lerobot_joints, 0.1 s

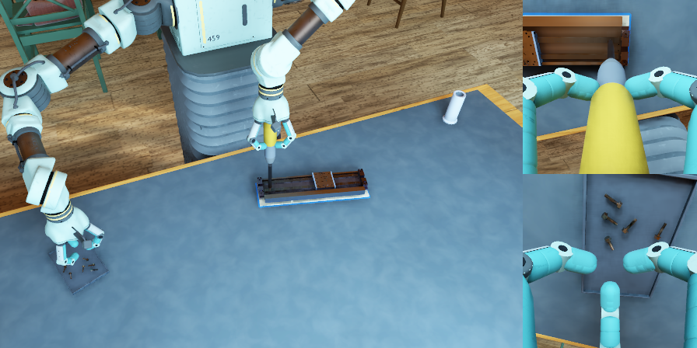R joints 66 66 -78 76 -125 93 -105, 477 -527 40, 0 0 -100, -6 -100 0, 26, tips 0 -21 132, 18 11 133, -18 11 132. L joints 122 6 -127 114 -93 55 7, 429 -1 175, 13 -4 -99, 26 -96 8, 24, tips 0 23 132, 17 -9 132, -16 -9 132. Torso joints 342. Base. Camera 1218 -331 986, -63 24 -73, 36 93 0
{"right_j1.pos": 66.1, "right_j2.pos": 66.3, "right_j3.pos": -78.2, "right_j4.pos": 76.0, "right_j5.pos": -124.7, "right_j6.pos": 93.1, "right_j7.pos": -104.7, "right_grip.pos": 18, "right_thumb_x.pos": 0.0, "right_thumb_y.pos": -21.1, "right_thumb_z.pos": 132.1, "right_index_x.pos": 18.2, "right_index_y.pos": 10.8, "right_index_z.pos": 132.7, "right_middle_x.pos": -17.9, "right_middle_y.pos": 10.6, "right_middle_z.pos": 132.4, "left_j1.pos": 121.7, "left_j2.pos": 5.9, "left_j3.pos": -127.5, "left_j4.pos": 114.0, "left_j5.pos": -93.4, "left_j6.pos": 55.3, "left_j7.pos": 6.7, "left_grip.pos": 17, "left_thumb_x.pos": 0.0, "left_thumb_y.pos": 22.6, "left_thumb_z.pos": 132.0, "left_index_x.pos": 16.6, "left_index_y.pos": -8.8, "left_index_z.pos": 132.3, "left_middle_x.pos": -16.2, "left_middle_y.pos": -8.7, "left_middle_z.pos": 132.1, "t1.pos": 341.9, "forward.pos": 0.0, "left.pos": 0.0, "turn_left.pos": 0.0}

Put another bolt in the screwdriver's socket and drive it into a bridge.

{"right_j1.pos": 66.1, "right_j2.pos": 66.4, "right_j3.pos": -78.2, "right_j4.pos": 76.0, "right_j5.pos": -124.7, "right_j6.pos": 93.1, "right_j7.pos": -104.8, "right_grip.pos": 19, "right_thumb_x.pos": 0.0, "right_thumb_y.pos": -21.2, "right_thumb_z.pos": 132.8, "right_index_x.pos": 18.4, "right_index_y.pos": 11.0, "right_index_z.pos": 132.9, "right_middle_x.pos": -18.2, "right_middle_y.pos": 10.4, "right_middle_z.pos": 132.7, "left_j1.pos": 119.1, "left_j2.pos": 5.4, "left_j3.pos": -126.4, "left_j4.pos": 105.4, "left_j5.pos": -84.9, "left_j6.pos": 60.9, "left_j7.pos": -7.0, "left_grip.pos": 6, "left_thumb_x.pos": 1.0, "left_thumb_y.pos": 7.6, "left_thumb_z.pos": 121.1, "left_index_x.pos": -2.6, "left_index_y.pos": 4.2, "left_index_z.pos": 115.2, "left_middle_x.pos": 1.5, "left_middle_y.pos": 0.6, "left_middle_z.pos": 119.1, "t1.pos": 341.9, "forward.pos": 0.0, "left.pos": -0.1, "turn_left.pos": 0.0}
